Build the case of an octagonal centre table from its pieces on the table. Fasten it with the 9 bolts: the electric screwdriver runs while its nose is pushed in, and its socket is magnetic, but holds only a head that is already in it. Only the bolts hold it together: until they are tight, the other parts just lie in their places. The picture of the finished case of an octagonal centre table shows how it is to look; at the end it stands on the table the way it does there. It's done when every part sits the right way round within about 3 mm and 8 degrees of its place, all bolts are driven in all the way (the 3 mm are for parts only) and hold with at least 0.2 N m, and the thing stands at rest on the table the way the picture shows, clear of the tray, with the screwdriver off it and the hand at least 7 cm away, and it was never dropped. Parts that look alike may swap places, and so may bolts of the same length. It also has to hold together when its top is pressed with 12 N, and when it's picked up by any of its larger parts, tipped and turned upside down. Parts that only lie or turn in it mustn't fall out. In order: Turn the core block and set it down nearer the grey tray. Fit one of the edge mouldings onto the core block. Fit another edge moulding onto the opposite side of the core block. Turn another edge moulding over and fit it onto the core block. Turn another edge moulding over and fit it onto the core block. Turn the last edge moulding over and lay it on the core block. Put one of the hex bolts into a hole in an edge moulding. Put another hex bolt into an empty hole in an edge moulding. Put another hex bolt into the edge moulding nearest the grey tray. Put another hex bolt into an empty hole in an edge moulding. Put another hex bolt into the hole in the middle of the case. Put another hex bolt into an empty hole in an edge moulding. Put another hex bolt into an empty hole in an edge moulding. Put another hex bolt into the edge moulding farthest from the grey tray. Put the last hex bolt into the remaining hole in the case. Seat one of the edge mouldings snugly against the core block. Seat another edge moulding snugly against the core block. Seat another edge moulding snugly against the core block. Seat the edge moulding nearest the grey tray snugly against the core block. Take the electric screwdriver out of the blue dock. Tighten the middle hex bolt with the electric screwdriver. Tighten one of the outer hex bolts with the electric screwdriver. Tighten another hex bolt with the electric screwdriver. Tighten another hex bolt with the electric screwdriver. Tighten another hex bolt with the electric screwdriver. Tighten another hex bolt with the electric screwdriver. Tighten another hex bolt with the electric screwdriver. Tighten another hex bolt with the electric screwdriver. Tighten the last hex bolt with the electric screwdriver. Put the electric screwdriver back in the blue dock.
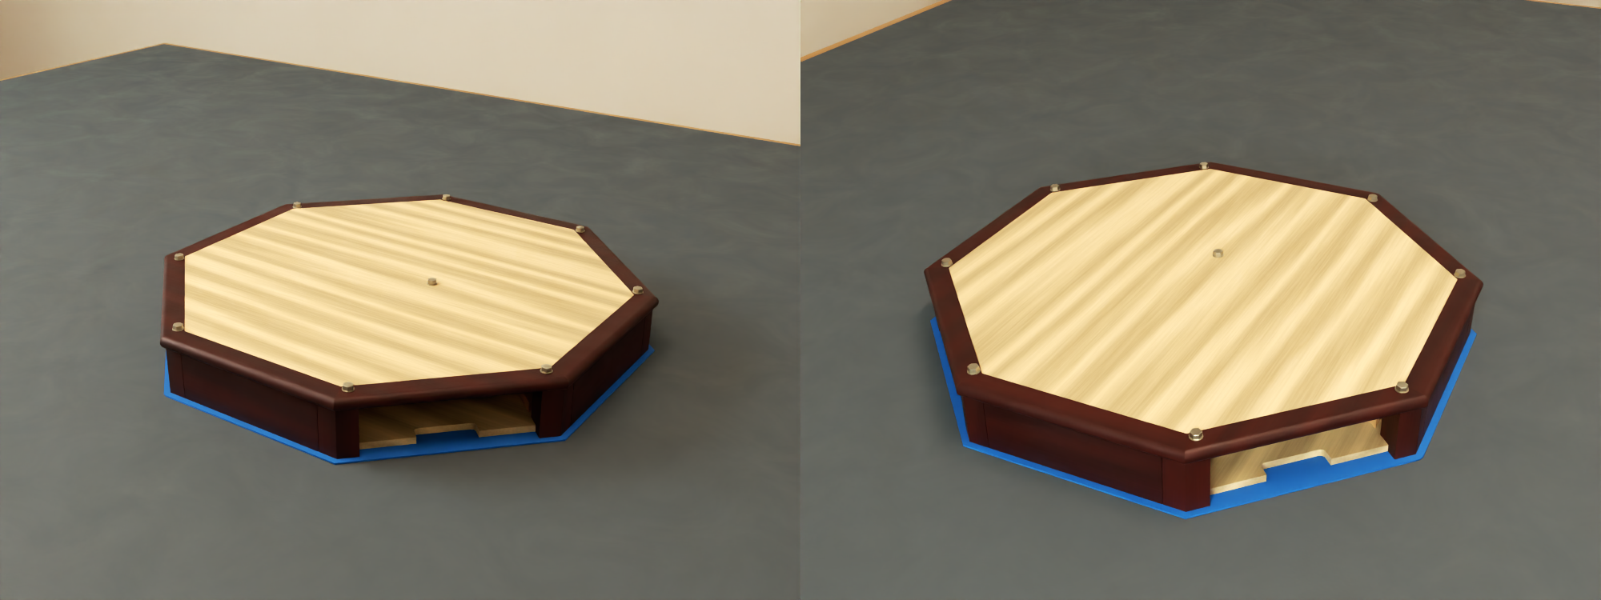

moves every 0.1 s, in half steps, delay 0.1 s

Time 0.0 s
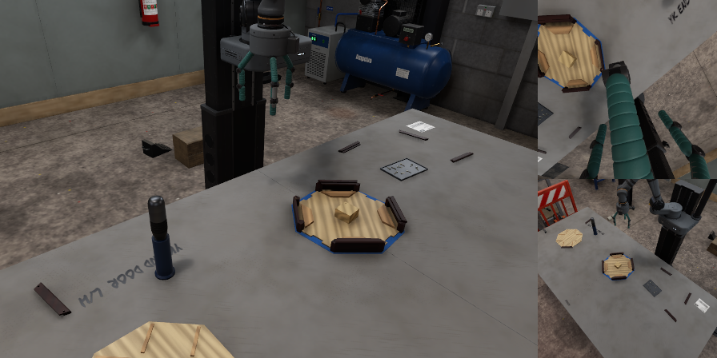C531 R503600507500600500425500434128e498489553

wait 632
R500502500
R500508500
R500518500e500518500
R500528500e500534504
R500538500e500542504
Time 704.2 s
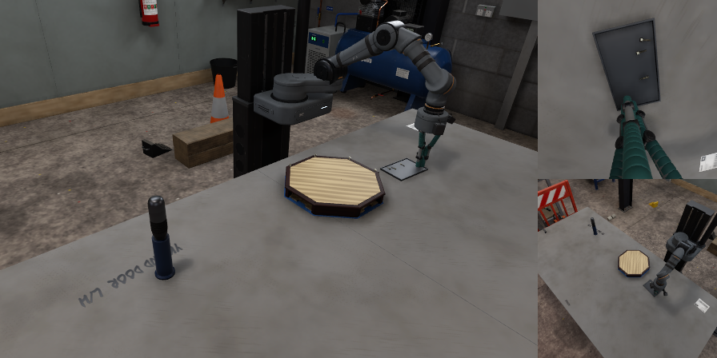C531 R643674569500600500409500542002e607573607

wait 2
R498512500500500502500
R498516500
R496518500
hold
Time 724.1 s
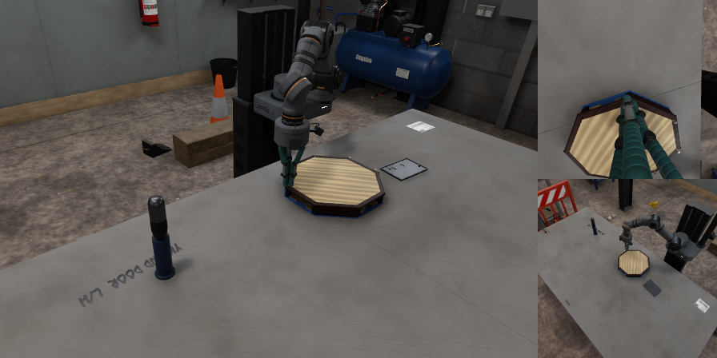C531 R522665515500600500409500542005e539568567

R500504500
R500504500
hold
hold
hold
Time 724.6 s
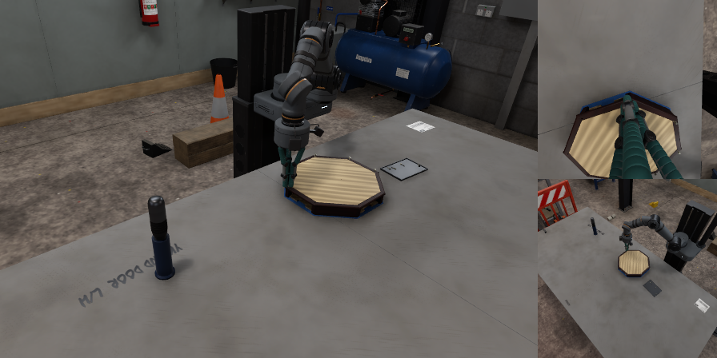C531 R522665515500600500409500542005e539568566

hold
hold
hold
hold
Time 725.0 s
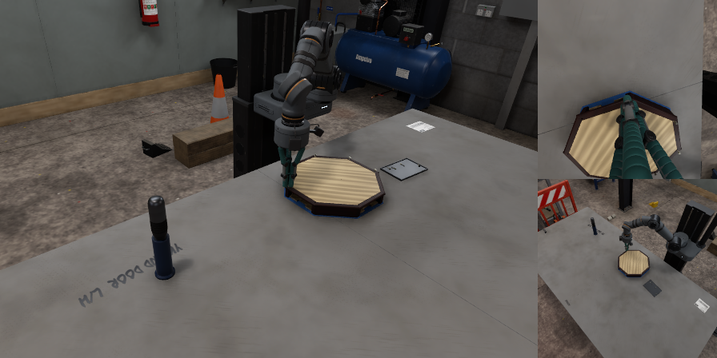C531 R522665515500600500409500542005e539568566

hold
hold
hold
hold
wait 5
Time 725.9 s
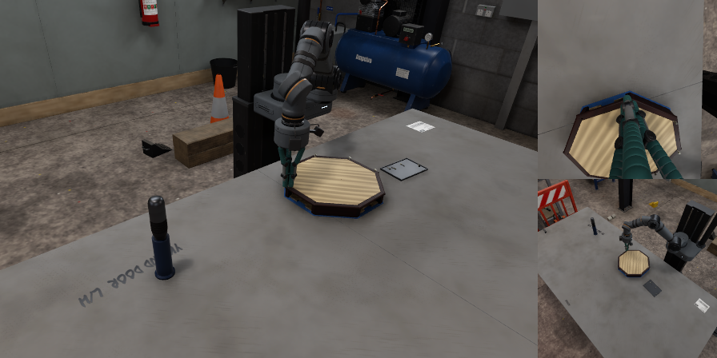C531 R522665515500600500409500542005e539568566

hold
hold
hold
hold
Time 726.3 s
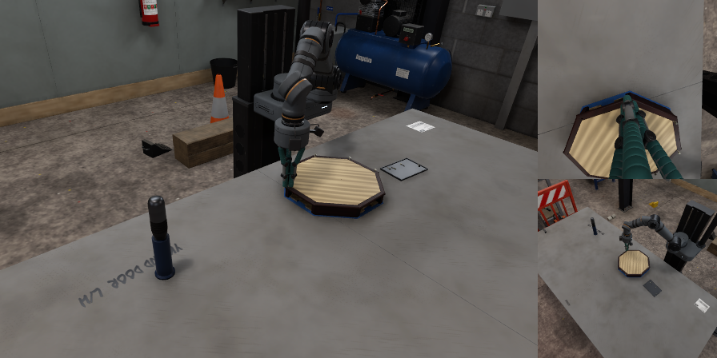C531 R522665515500600500409500542005e539568566

hold
hold
hold
hold
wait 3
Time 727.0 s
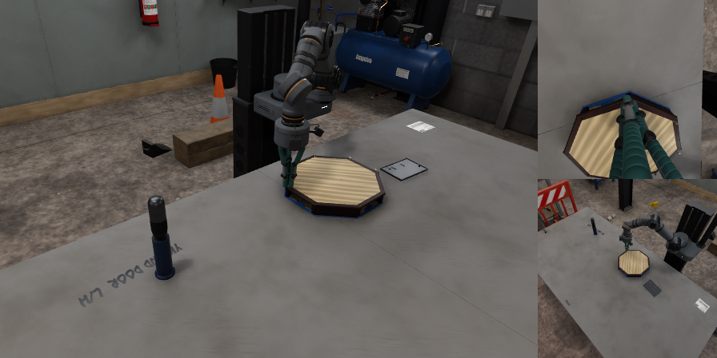C531 R522665515500600500409500542005e539568566

R500502500502500500503
hold
hold
hold
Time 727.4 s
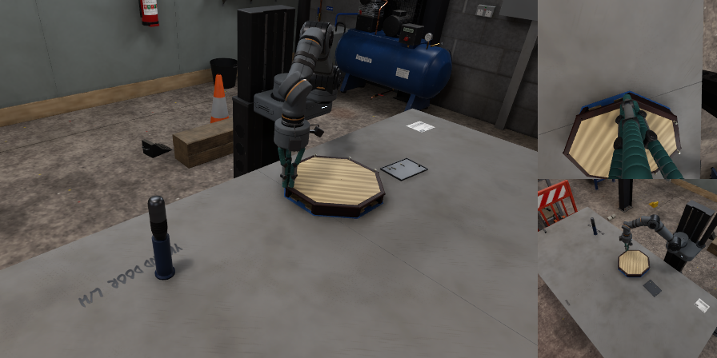C531 R522665515500600501409500542008e539568566

hold
hold
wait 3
R500500502
R502500502
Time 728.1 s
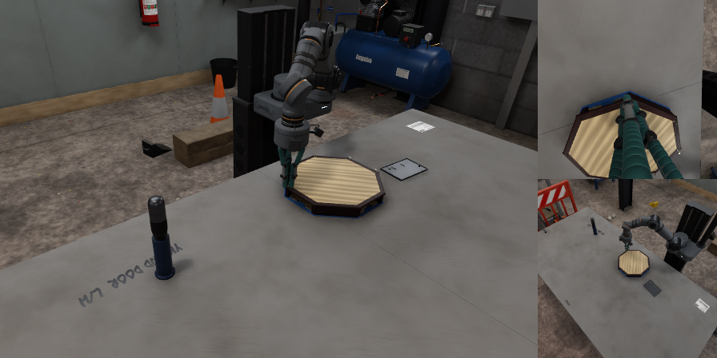C531 R522665515500600500409500542008e539568566

R502498502
R502498504
R502498504
R502496502
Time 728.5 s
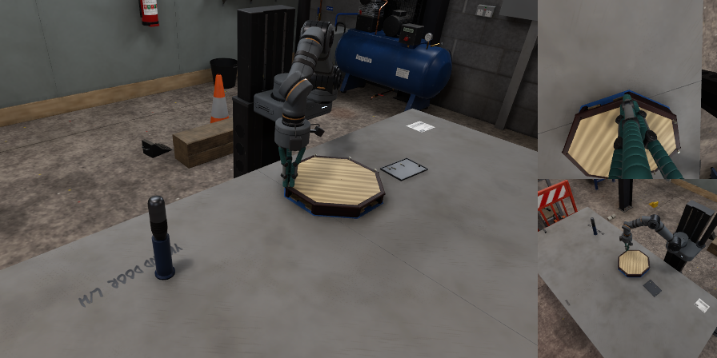C531 R522665515500600500409500542008e539568566

R502496502
R502498502
R502498502
R502498502
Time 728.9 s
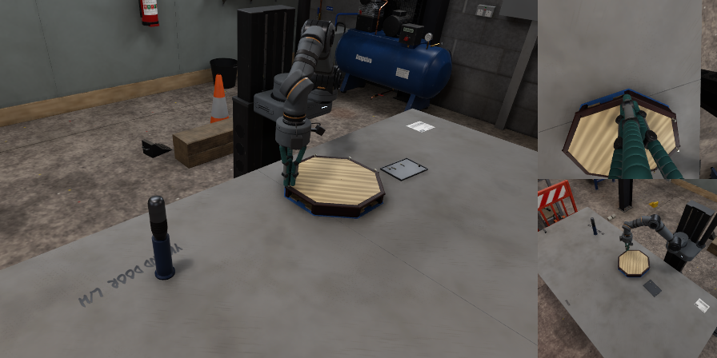C531 R523664516500600500409500542008e540567567

hold
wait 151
R498500500500500500504
hold
R498500498
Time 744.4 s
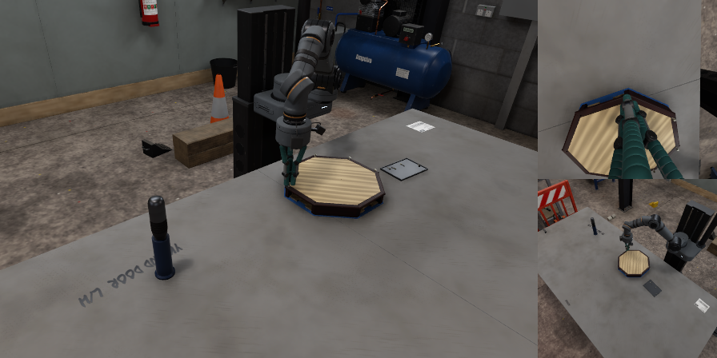C531 R523664516500600500409500542008e540567567

hold
R500504498
R500510498
R500512498
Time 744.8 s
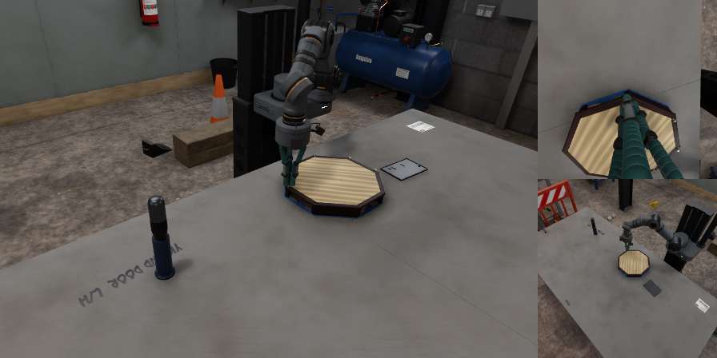C531 R522665515500600501409499542012e540568567

R500510500
R500506502
hold
hold
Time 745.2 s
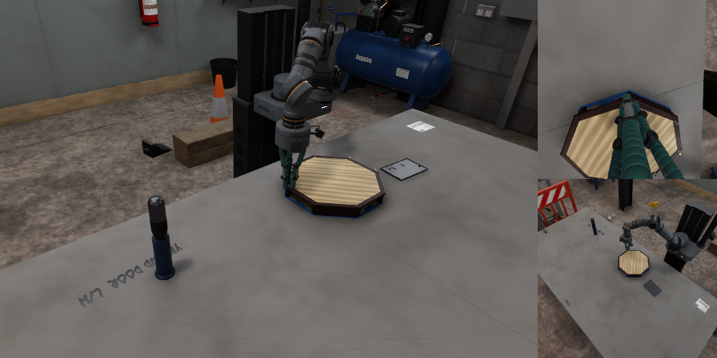C531 R522667515500600500409500542012e539568566

hold
hold
hold
hold
hold
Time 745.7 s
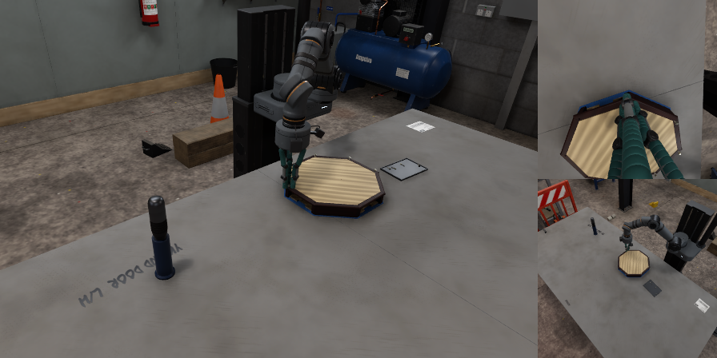C531 R522667515500600500409500542012e539568566

hold
hold
hold
R500502498500500500488
hold
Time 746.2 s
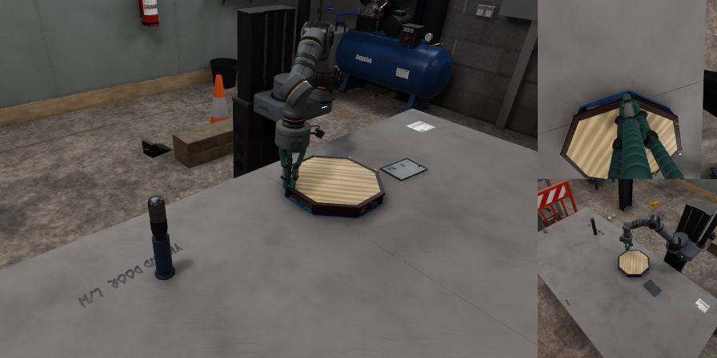C531 R522667515500600500409500542012e539568566

hold
R500502500
hold
hold
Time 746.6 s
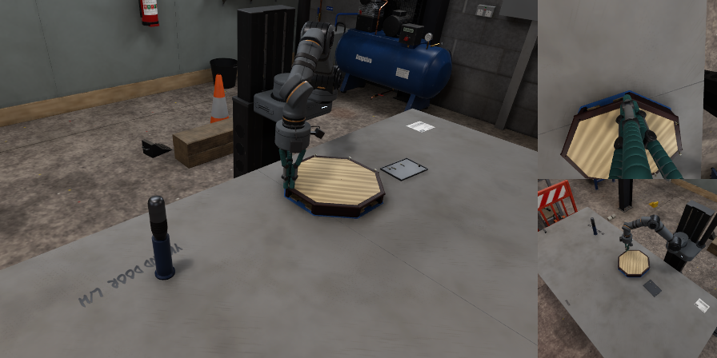C531 R522667515500600500409500542006e539569566

hold
hold
hold
hold
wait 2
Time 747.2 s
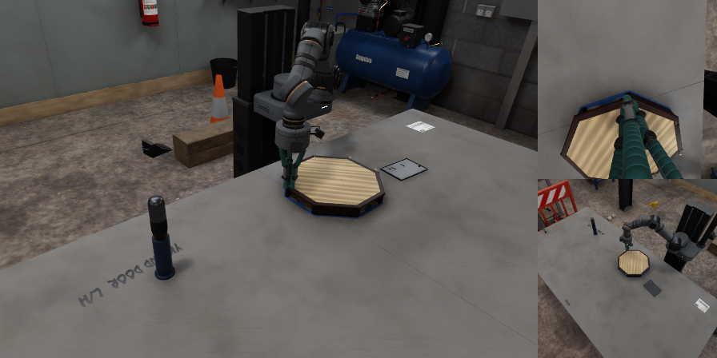C531 R522667515500600500409500542006e539569566

hold
hold
hold
hold
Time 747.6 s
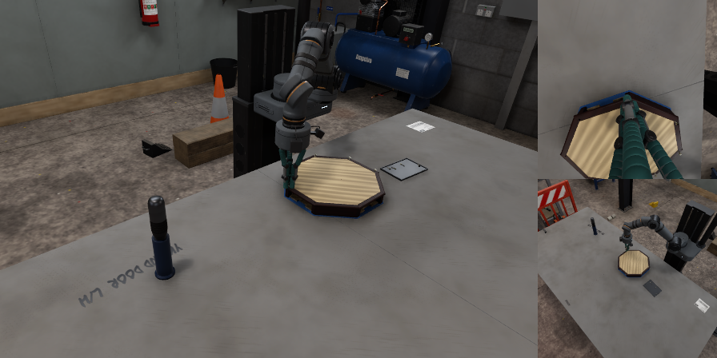C531 R522667515500600500409500542006e539569566

R500494500
R500488500
R500484500
R500484500
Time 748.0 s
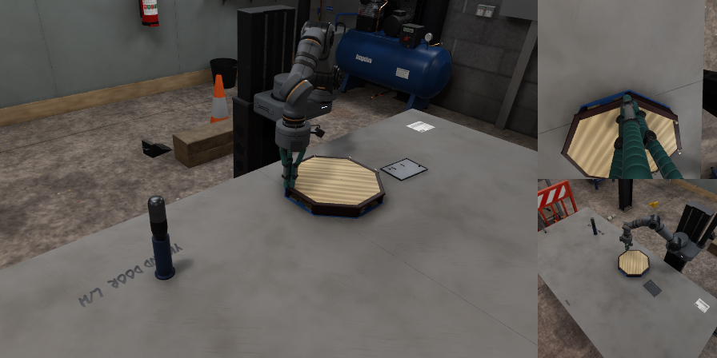C531 R523666515500600500409500542006e539568567

hold
hold
R500500498
hold
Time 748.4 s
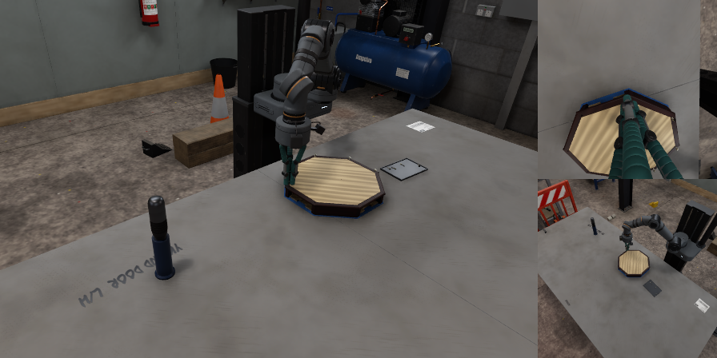C531 R522664515500600501409500542006e540567567

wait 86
R502496502500502500500
R515484507500504500500e513498513
R531474514500510500500
R558480528500522500500
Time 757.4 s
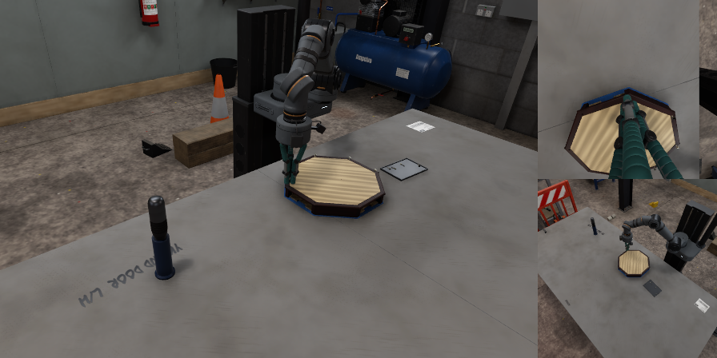C531 R524662516500600500410500543006e541567568

R583492538500534500500
R593498543500540500500
R598500545502542500500
R596500545502542500500
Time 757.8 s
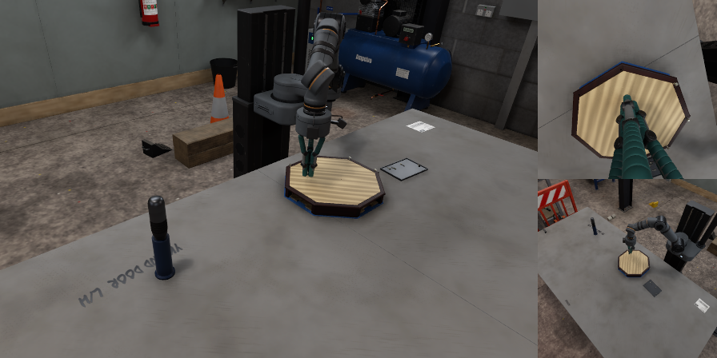C531 R540659523500600499422500563006e551563577

R596500545502542500500
R595500543500542500500
R595502543500542500500
R595500543500542498500
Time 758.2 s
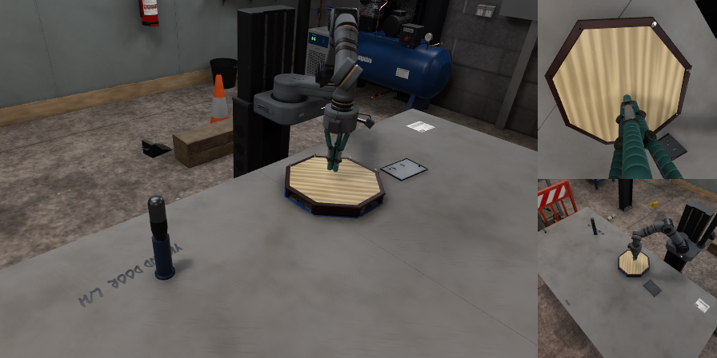C531 R561660533499600500446500584006e563560586

R595500543502542498500
R596500545502542500500
R596500545500542500500
R598500545500542498500
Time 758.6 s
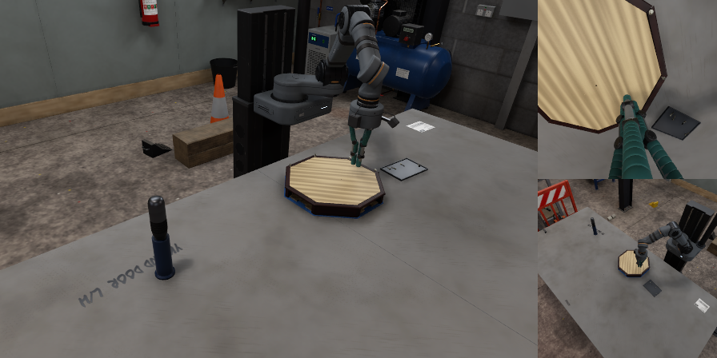C531 R582660542499600500475499597006e573560595

R598500545500542498500
R597500543500542500500
R597500543500542500500
R595500543500542498500e546518529
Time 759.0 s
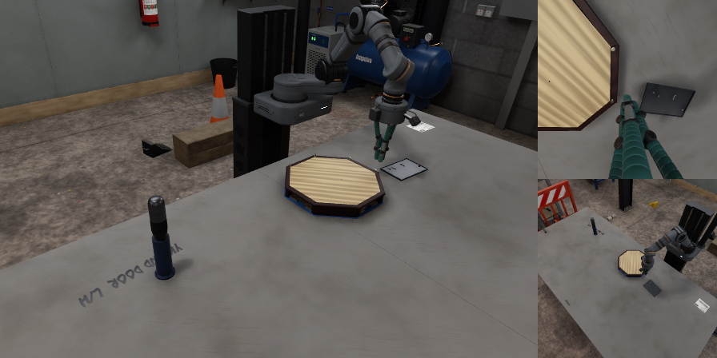C531 R603660552499600500507500600006e583561602

R589502542500540498500
R573512535500532498500
R556526524500524498500
R535536513500516498500
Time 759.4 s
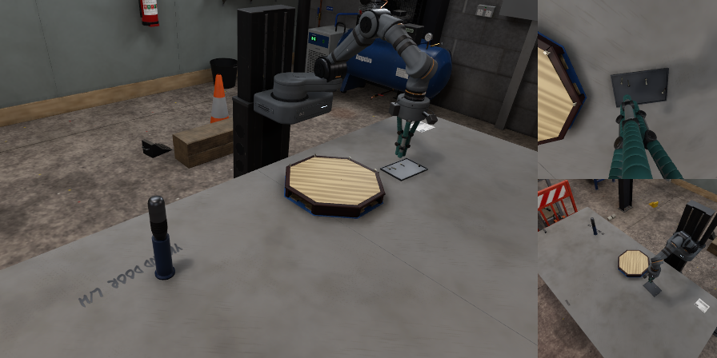C531 R622661561499600500535500594006e593564607

R519540509500508500500
R508542503
R502536500
R500522500
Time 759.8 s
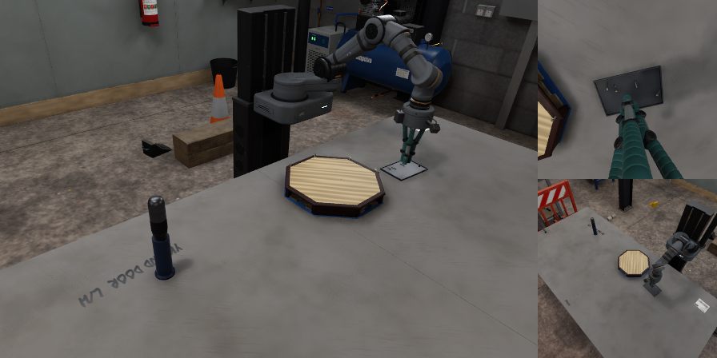C531 R628669563499600500542500591006e597569606

hold
hold
hold
hold
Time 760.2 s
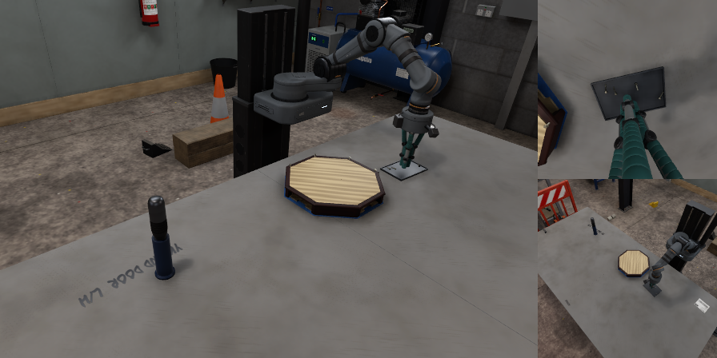C531 R628672563499600500542500591006e598570606

hold
R498500500500502500500
hold
R500500500
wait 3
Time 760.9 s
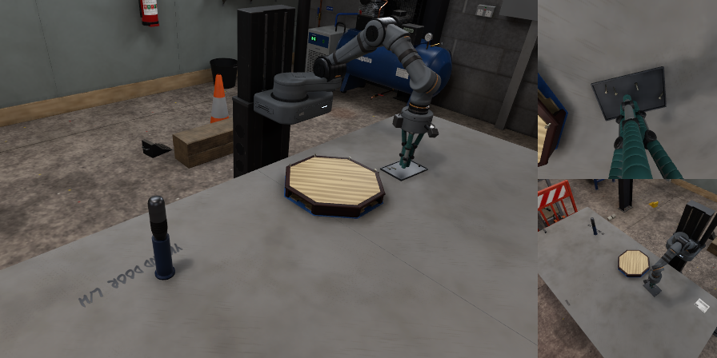C531 R627672563499600500543500590006e598570606

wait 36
R500504500
R500516500500498500500
R500522502
R500518500
R500510500
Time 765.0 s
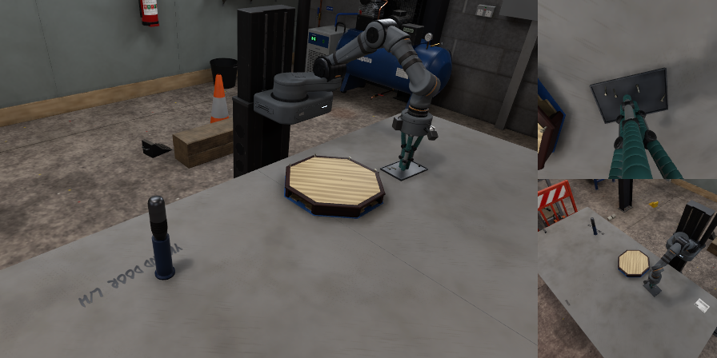C531 R627675563499600500542500591006e598572605

hold
R500502500500500500514
R500500500500500500505
hold
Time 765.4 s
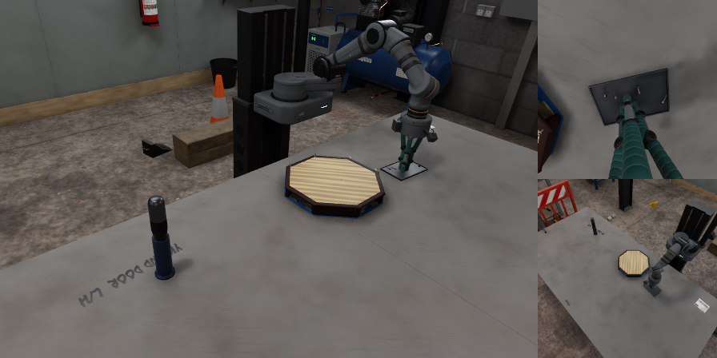C531 R627676563499600500542500591006e598572605

hold
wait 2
R500498500
R502490500
R502486498
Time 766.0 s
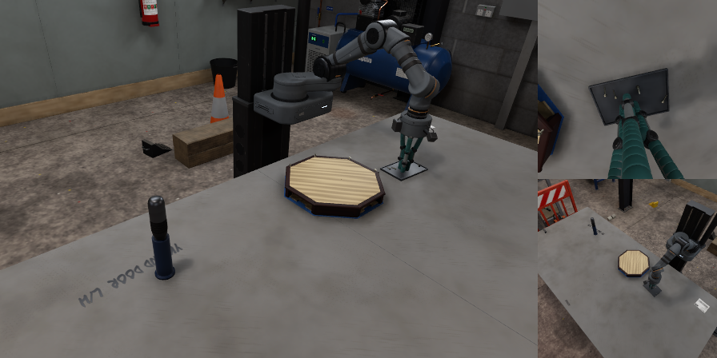C531 R627676563499600500542500591011e598572605

R502488496
R502494496
R504498496
R506500496
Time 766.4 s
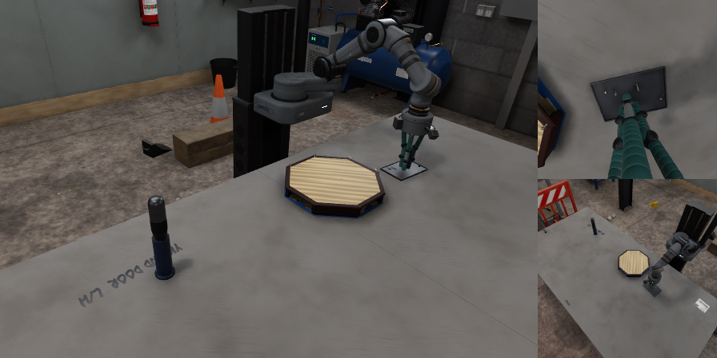C531 R628673563499600500542500591011e598571605

R504502494
R502502494
R502502494
R504500496
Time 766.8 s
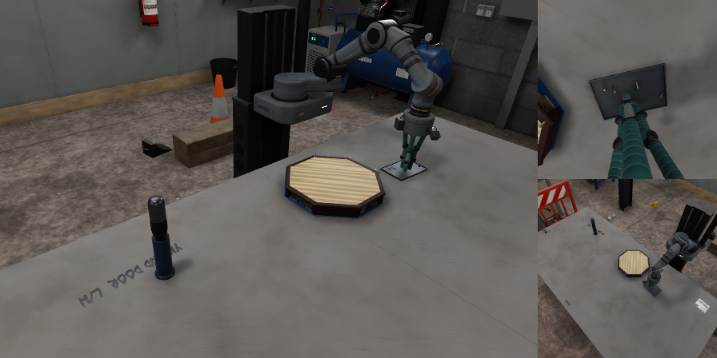C531 R629674561499600500542500591011e599572604

R502496498
R500492502
R496490506
R491492513
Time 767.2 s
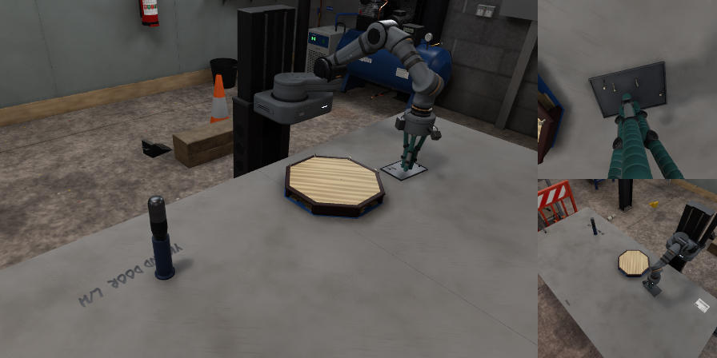C531 R629673561499600500542500591011e599572604

R487494517
R489498517
hold
hold
